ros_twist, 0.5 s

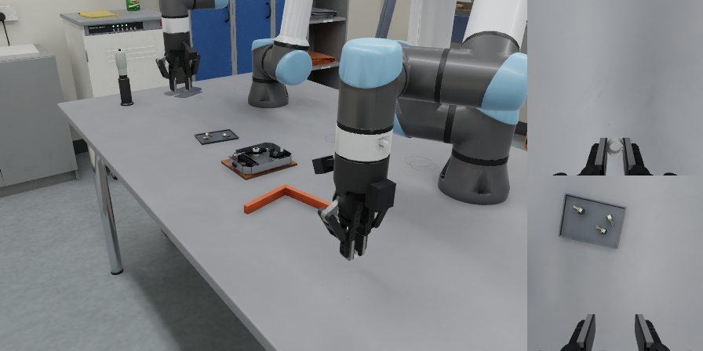R 438 -329 148, 0 1 -100, 100 5 0, 40. L 543 527 99, 0 0 -100, -100 3 0, 15. Camera 982 944 498, -50 -75 -44, -83 55 -1

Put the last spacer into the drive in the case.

right_twist: {linear: {x: -0.089, y: -0.205, z: -0.015}, angular: {x: -0.01, y: 0.01, z: -0.63}}
right_gripper: {position: 0.040}
left_twist: {linear: {x: -0.084, y: -0.208, z: 0.003}, angular: {x: 0.01, y: 0.00, z: -0.07}}
left_gripper: {position: 0.007}
